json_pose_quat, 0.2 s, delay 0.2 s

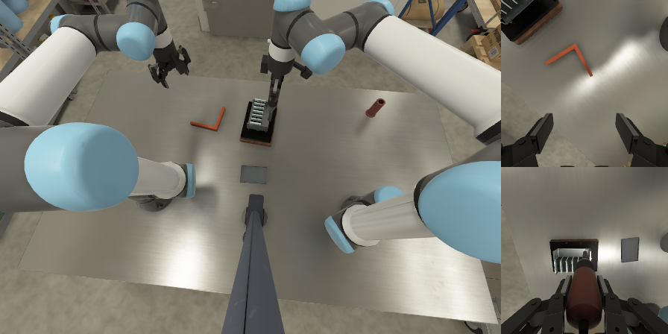R 390 -28 289, 0 3 -100, -100 10 0, 37. L 447 338 252, -1 1 -100, -77 64 1, 85. Camera -104 6 838, 36 4 -93, 10 -100 0
{"right": {"position": [0.390, -0.028, 0.289], "rotation": [0.010, -0.671, 0.741, 0.009], "gripper": 0.037}, "left": {"position": [0.447, 0.338, 0.252], "rotation": [0.002, 0.427, -0.904, -0.005], "gripper": 0.085}}

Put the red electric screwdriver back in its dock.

{"right": {"position": [0.414, -0.110, 0.296], "rotation": [0.008, -0.667, 0.745, 0.009], "gripper": 0.027}}
